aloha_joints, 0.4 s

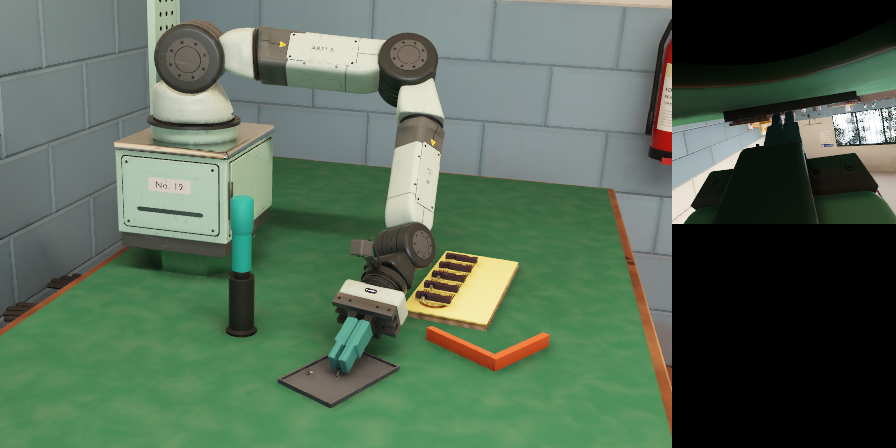R joints -14 87 -42 100 -45 25 -28, 359 -373 25, -22 -86 -46, 97 -25 0, 5. Camera 577 -1385 552, -21 93 -31, 97 24 4
[-0.236, 1.518, -0.731, 1.739, -0.783, 0.429, -0.496, 0.06]

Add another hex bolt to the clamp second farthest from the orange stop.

[-0.236, 1.516, -0.732, 1.740, -0.784, 0.429, -0.497, 0.24]
